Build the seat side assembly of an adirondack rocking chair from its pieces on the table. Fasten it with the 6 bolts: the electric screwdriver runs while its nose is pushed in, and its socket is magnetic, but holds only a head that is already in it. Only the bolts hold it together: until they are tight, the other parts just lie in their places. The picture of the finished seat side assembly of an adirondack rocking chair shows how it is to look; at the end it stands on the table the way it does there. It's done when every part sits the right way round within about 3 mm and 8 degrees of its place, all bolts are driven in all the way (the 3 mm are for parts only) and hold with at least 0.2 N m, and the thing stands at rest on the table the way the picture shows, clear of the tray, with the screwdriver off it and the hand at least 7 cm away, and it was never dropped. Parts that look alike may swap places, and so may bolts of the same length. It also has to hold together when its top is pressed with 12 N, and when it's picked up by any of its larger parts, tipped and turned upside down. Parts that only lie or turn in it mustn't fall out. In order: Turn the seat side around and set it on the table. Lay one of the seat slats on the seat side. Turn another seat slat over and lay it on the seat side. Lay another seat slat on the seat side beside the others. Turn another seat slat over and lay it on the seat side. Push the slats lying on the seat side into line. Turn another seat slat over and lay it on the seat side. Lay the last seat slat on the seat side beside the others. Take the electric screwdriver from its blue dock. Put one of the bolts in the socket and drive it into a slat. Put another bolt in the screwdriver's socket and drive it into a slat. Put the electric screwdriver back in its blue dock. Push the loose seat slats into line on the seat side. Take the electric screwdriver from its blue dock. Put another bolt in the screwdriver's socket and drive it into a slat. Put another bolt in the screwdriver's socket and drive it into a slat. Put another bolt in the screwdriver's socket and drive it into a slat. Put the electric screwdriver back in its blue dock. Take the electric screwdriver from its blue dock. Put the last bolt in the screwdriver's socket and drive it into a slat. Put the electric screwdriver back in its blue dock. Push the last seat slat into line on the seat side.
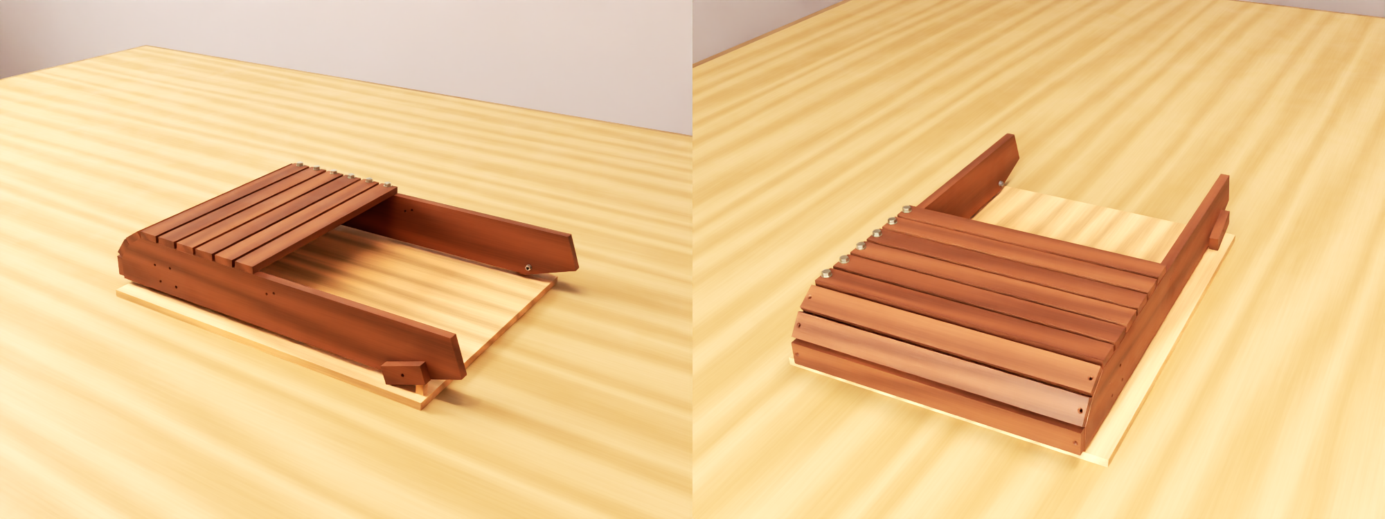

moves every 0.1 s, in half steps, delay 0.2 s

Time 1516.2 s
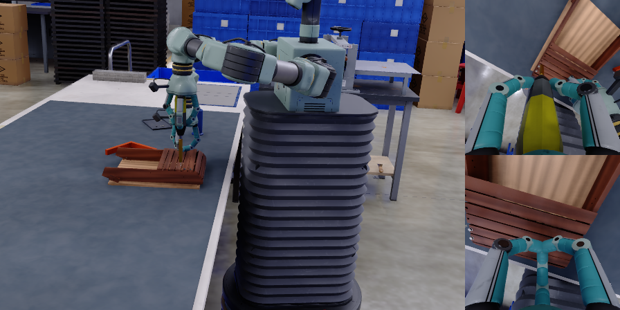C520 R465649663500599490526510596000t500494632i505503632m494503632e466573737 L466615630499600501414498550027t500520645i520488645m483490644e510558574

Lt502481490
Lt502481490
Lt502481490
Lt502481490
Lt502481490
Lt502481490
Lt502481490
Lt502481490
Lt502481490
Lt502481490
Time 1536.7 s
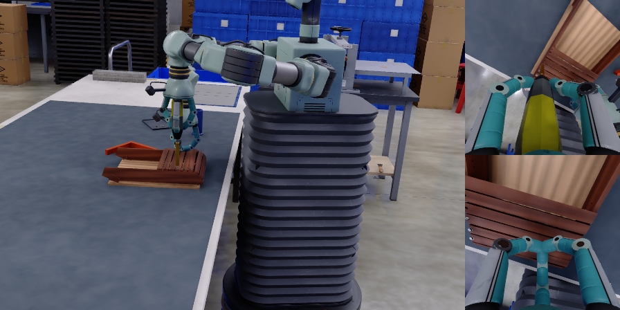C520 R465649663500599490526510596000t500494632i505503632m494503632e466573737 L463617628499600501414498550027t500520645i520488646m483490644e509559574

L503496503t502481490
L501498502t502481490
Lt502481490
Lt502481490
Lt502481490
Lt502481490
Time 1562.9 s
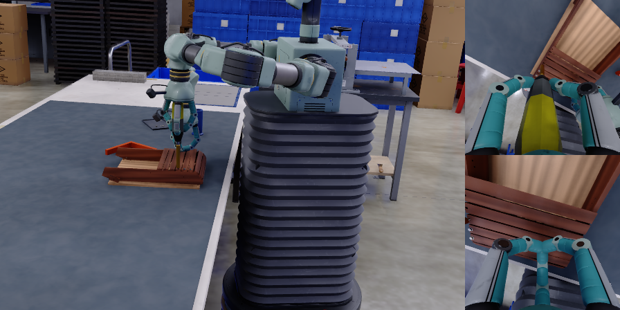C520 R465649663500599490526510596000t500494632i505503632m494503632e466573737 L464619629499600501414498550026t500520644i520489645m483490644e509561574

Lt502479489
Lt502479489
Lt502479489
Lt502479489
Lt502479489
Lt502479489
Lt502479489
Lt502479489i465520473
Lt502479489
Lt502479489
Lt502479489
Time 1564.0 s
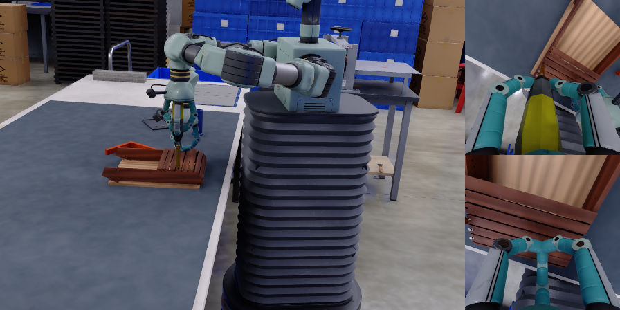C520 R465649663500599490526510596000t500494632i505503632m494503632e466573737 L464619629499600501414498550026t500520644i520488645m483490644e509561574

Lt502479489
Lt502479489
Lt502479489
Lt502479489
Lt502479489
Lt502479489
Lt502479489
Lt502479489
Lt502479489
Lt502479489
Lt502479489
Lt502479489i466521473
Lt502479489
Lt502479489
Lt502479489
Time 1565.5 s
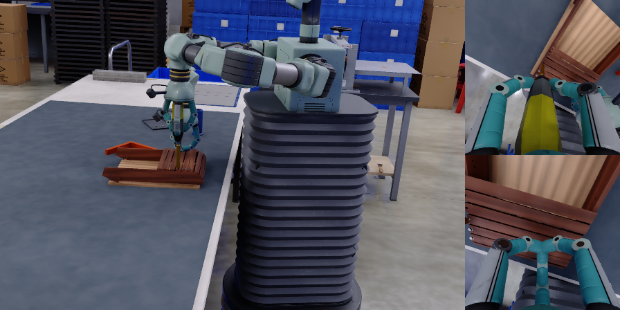C520 R465649663500599490526510596000t500494632i505503632m494503632e466573737 L464619629499600501414498550026t500520644i520489645m483490644e509561574

Lt502479489
Lt502479489
Lt502479489
Lt502479489
Lt502479489
Lt502479489
Lt502479489
Lt502479489
Lt502479489
Lt502479489
Lt502479489
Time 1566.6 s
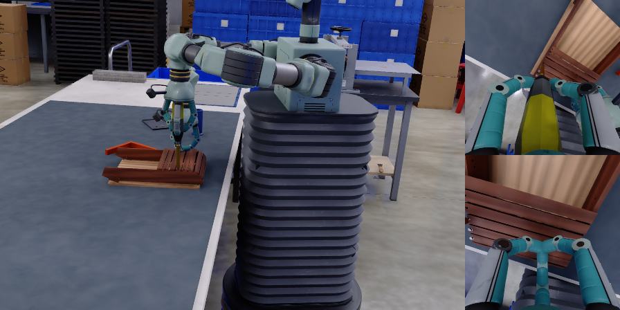C520 R465649663500599490526510596000t500494632i505503632m494503632e466573737 L464619629499600501414498550026t500520644i520489645m483490644e509561574

Lt502479489
Lt502479489
Lt502479489
Lt502479489
Lt502479489
Lt502479489
Lt502479489
Lt502479489
Lt502479489
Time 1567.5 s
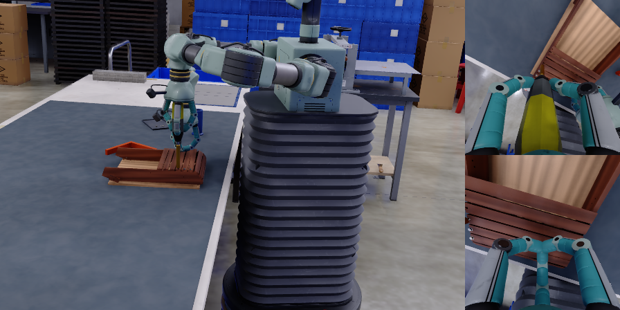C520 R465649663500599490526510596000t500494632i505503632m494503632e466573737 L464619629499600501414498550026t500520644i520489645m483490644e509561574

Lt502479489
L501502502t502479489i465520473
L501508502t502479489
L501512502t502479489
L501514502t502479489
Lt502479489i466520474
L501510502t502479489
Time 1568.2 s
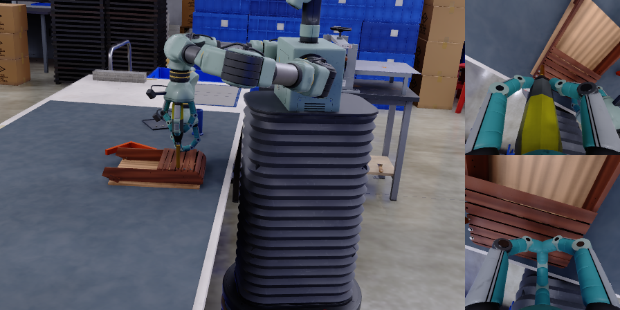C520 R465649663500599490526510596000t500494632i505503632m494503632e466573737 L464620629498600501414498550026t500520644i520488645m483490644e509561574

L503512500t502479489
L503514500t502479489
L503518500t502479488
L503520500t502479488m527511484
L504522502t502479489
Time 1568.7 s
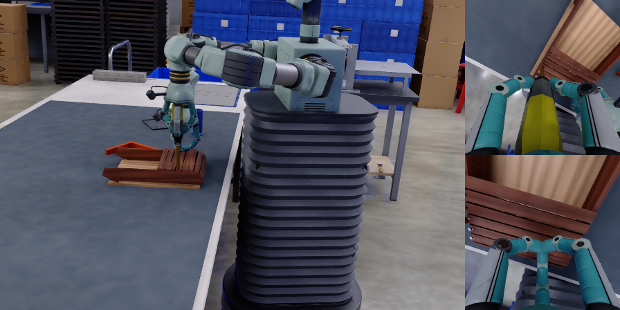C520 R465649663500599489526510596000t500494632i505503632m494503632e466573737 L464621629498600501414498550026t500520644i520488645m483490644e509562574

L503526503t500477487i467519477m530517479
L504530502
L503532500
L504534499
L503536497
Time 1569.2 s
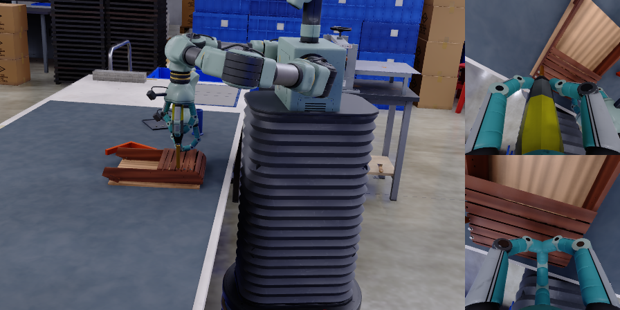C520 R465649663500599489526510596000t500494632i505503632m494503632e466573737 L464621629498600501413497550026t500520644i520488645m482491643e509562574

hold
L503536497
L504536499
L504536499
hold
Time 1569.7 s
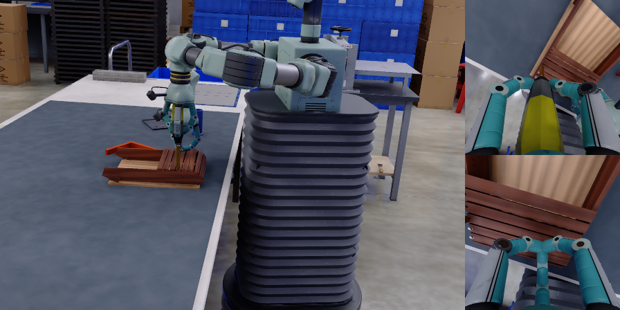C520 R465649663499599489526510596000t500494632i505503632m494503632e466573737 L464621629497600501414497550026t500520644i519487645m482491643e509562574

L503536497
hold
L503538497
hold
hold
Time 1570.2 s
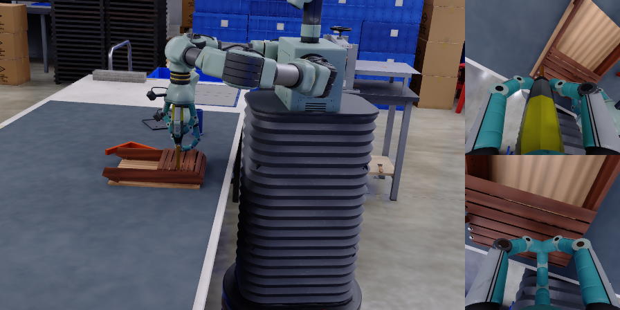C520 R465649663500599489526510596000t500494632i505503632m494503632e466573737 L464621629497600501414497550026t500520644i519487645m482491643e509562574

L503538497
hold
L504538499
hold
hold
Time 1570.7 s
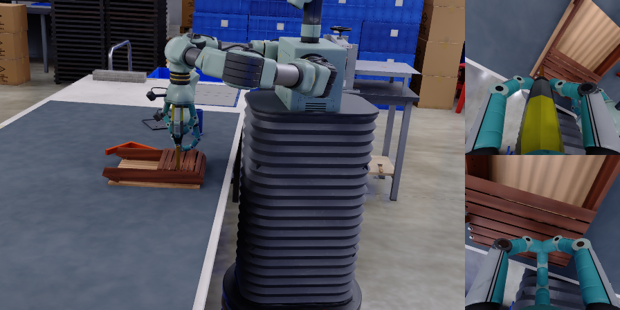C520 R465649663499599489526510596000t500494632i505503632m494503632e466573737 L464622629497600501414497550026t500520643i519487645m482491643e509562574

hold
hold
L505538496
hold
L503538497
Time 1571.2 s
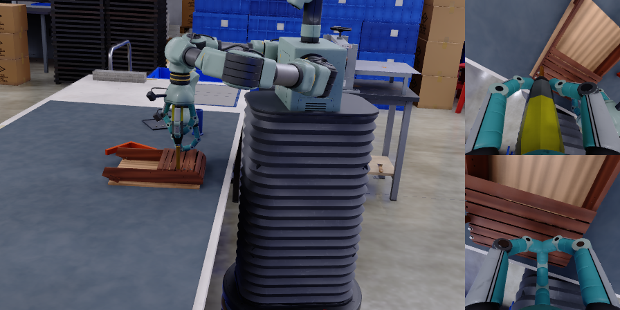C520 R465649663499599489526510596000t500494632i505503632m494503632e466573737 L464622629497600501414497550026t500520643i519487645m482491643e508562574

L504540499
hold
hold
hold
hold
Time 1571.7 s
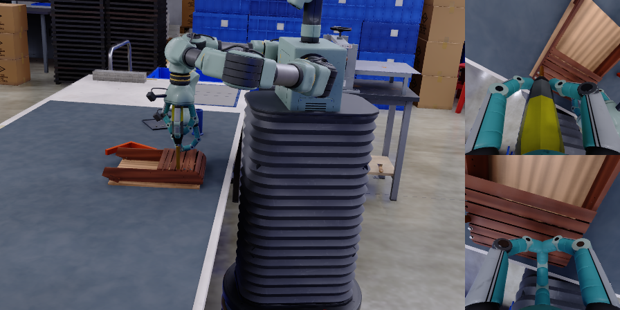C520 R465648663499599489526510596000t500494632i505503632m494503632e466573737 L464622629497600501414497550026t500520643i519487645m482491643e508563574

L504540499
hold
hold
hold
hold
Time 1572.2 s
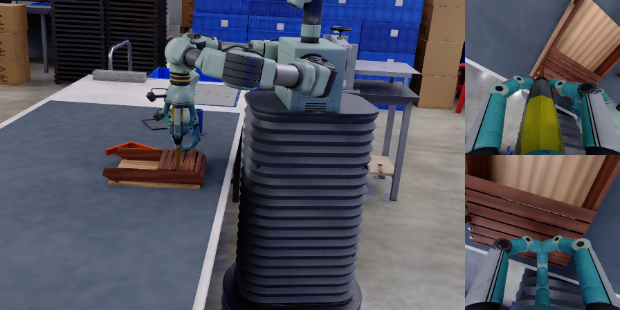C520 R465648663499599489526510596000t500494632i505503632m494503632e466573737 L464622629497600500413497550026t500520643i516483644m480494643e508563574

hold
hold
L506538498
hold
hold
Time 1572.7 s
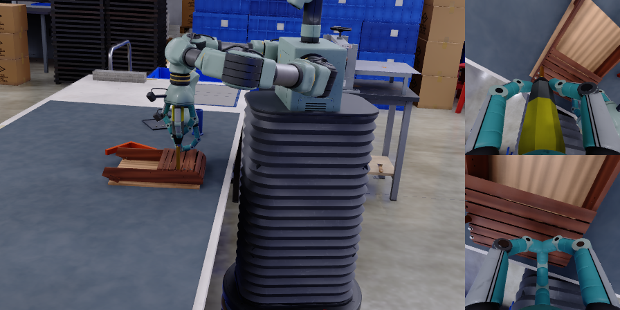C520 R465649663499599489526510596000t500494632i505503632m494503632e466573737 L464622629497600500413497550027t500520643i515483643m479495643e508563574

hold
hold
hold
hold
hold
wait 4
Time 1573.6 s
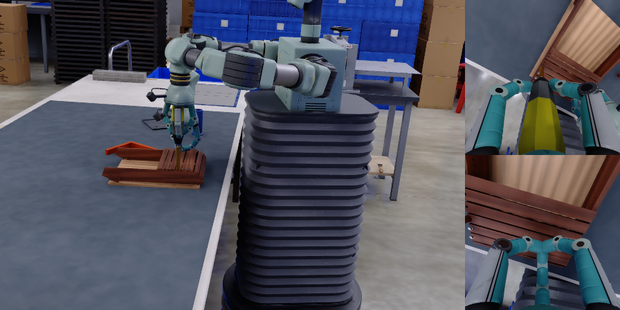C520 R465648663499599489526510596000t500494632i505503632m494503632e466573737 L464622629497600500413497550027t500520643i515483643m479495643e508563574

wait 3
R497500500 L502538499 B499500500
R492500499 L496538498 B496500500
R484500500 L490538498 B493500500
R482498499 L487538497 B491500500
R483498498 L490538498 B492500500
hold
R492500499 L499538498
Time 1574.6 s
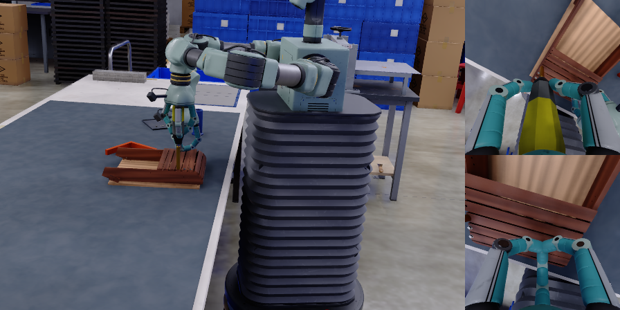C520 R466648663499599489526510596000t500494632i505503632m494503632e469573737 L464622629497600500413497550026t500520644i515484644m479495643e510563575

hold
hold
hold
hold
hold
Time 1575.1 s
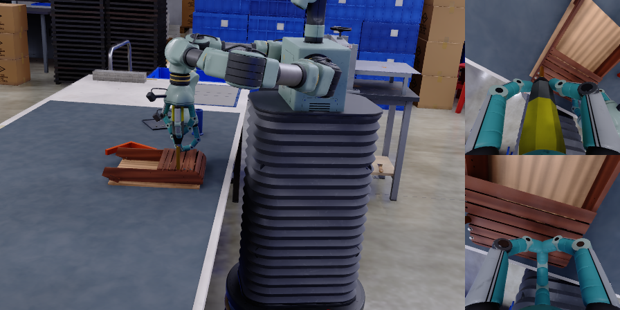C520 R465649663500599489526510596000t500494632i505503632m494503632e469574737 L464622629497600500414498550027t500520643i515483643m479495643e510562575

hold
hold
hold
hold
hold
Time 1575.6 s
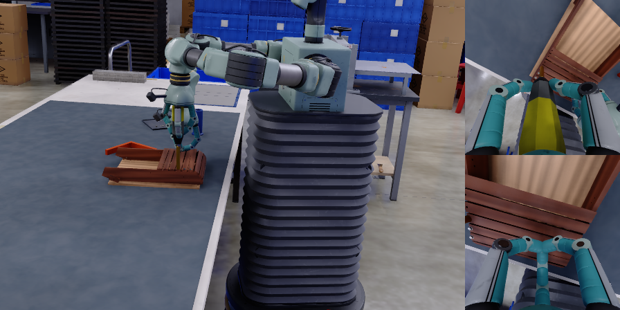C520 R465649663499599489526510596000t500494632i505503632m494503632e469574737 L464622629497600500414497550027t500520643i515483643m479495643e510562575

hold
hold
L500498500500500500500
hold
hold
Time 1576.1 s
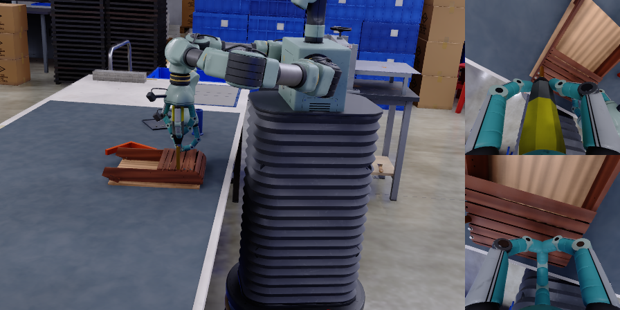C520 R465649663499599489526510596000t500494632i505503632m494503632e469574737 L464622629497600500414498550027t500520643i515484644m479495643e510562576

L501500502
R504494502 Lm534512478
L503500503
Re501510502 L501500502e500516503
hold
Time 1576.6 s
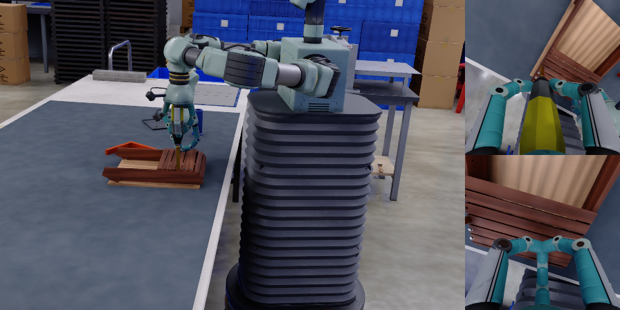C520 R465648663500599490526510596000t500494632i505503632m494503632e469573737 L463622629498600500413498550027t500520644i515484644m479495643e510562576

Re503520503 Le502528506
Le502526506
Le503530507
hold
Re506520501 Le505526509
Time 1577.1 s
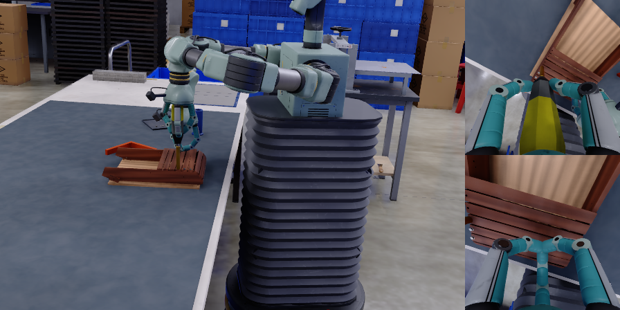C520 R465649663500599490526510596000t500494632i505503632m494503632e470576738 L463622629498600500413498550027t500520644i515484644m479495643e511565576

Le503524510
R501500502 L501504502
Le505522509
R501498502
hold
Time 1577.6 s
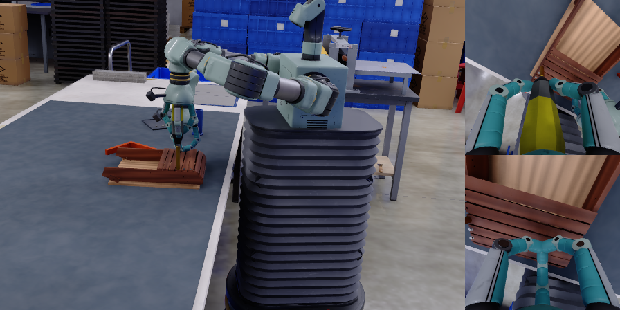C520 R465649663500599490526510596000t500494632i505503632m494503632e470579738 L464622629498600500414498550027t500520644i515484644m479495643e512569577

hold
Lm533513479
hold
hold
hold
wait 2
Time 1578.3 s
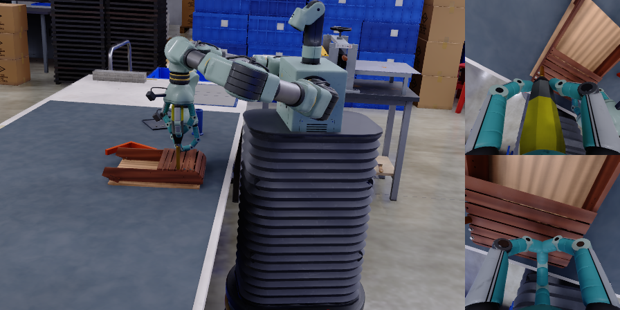C520 R465649663500599490526510596000t500494632i505503632m494503632e471580738 L463622629498600500414498550027t500520644i515484644m479495644e512570577

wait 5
L501506502
L504520502500500500500
L506534501502500499500
L506524501
L504512499
L503502497m533512479
L504496499502500499500
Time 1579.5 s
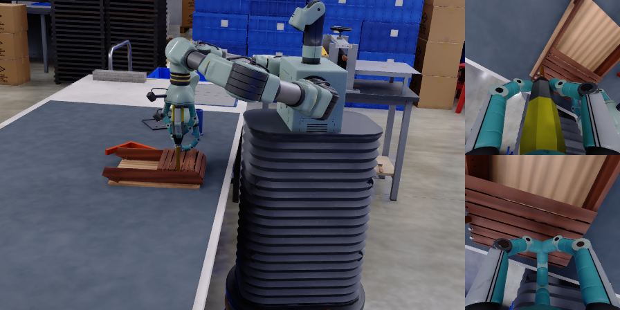C520 R465648663499599489526510596000t500494632i505503632m494503632e470580738 L464622629497600501414497550027t500520644i515484644m479495643e512570577

L513494497503500507500
L523496494507500515500
L535500489510500525500
L541504487514500533500
L547508485515500537500
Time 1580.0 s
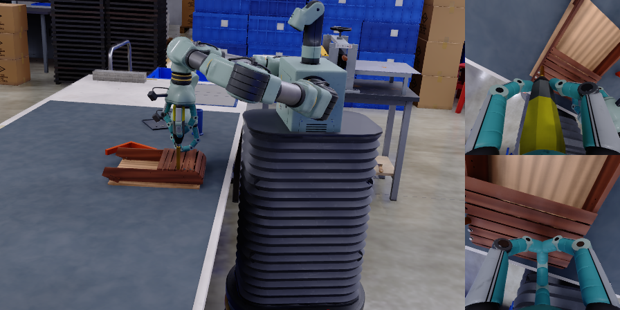C520 R465649663500599490526510596000t500494632i505503632m494503632e470580738 L465621628493600503414493550026t500520644i515484644m479495643e516571573

L550512485516500539500
L550516485514500540500
L548520487514500540500
L546518486515500537500
L541516487514500533500
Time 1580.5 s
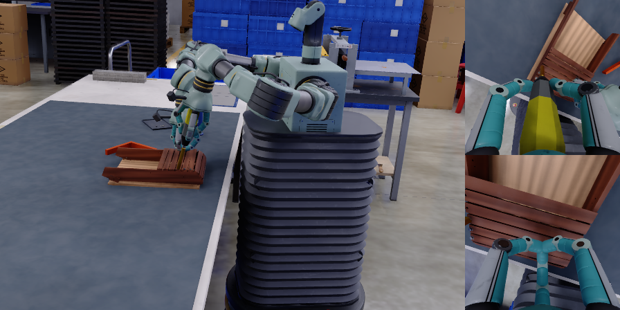C520 R465649663500599490526510596000t500494632i505503632m494503632e471580738 L473623625468594512419466548026t500521644i515485644m479495643e533580560

L532504492510500525500
L520492496
L510486500503500507500
L503480500i471523477
hold
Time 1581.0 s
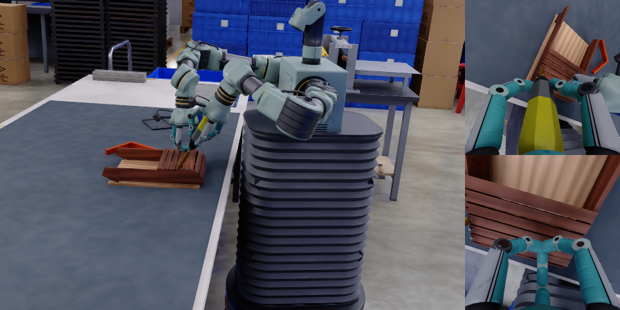C520 R465649663500599490526510596000t500494632i505503632m494503632e470580739 L479624623451585518427448545026t500520644i516484644m479495644e545586555

hold
L504492502
hold
hold
hold
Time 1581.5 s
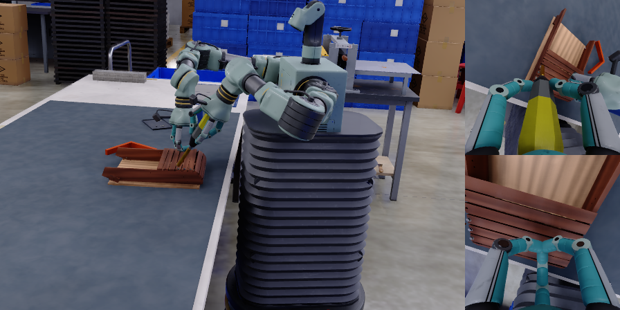C520 R465649663500599490526510596000t500494632i505503632m494503632e470580739 L479623623450585519428447544026t500520644i516484644m479495644e546586555

hold
hold
hold
hold
hold
hold
hold
hold
hold
hold
hold
hold
hold
hold
Lm533513479
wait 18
Lm533513478
hold
hold
Li470522476
hold
hold
hold
hold
hold
hold
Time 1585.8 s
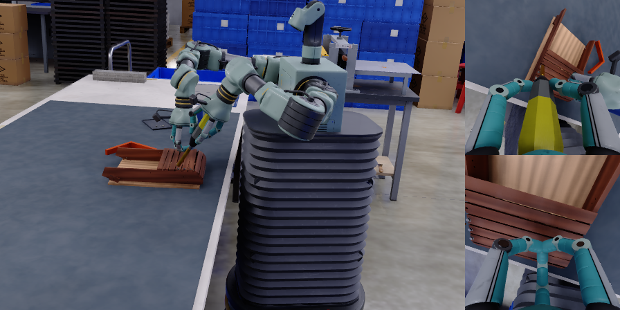C520 R465649663500599490526510596000t500494632i505503632m494503632e470580739 L479623623450585519428447545026t500520644i515484644m479495644e546586555

hold
hold
hold
hold
hold
Li471523476
hold
hold
hold
hold
hold
Lt500477488
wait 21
Lm533512478
hold
hold
hold
hold
R501492504 L503490503
R501482507 L501478504
R500464510 L501460507
R500440516 L500434513
R496422524t500507495i490494492m510494492 L499412524499502498500
R492410540t500502497i496498495m505497496 L494394541502502496500
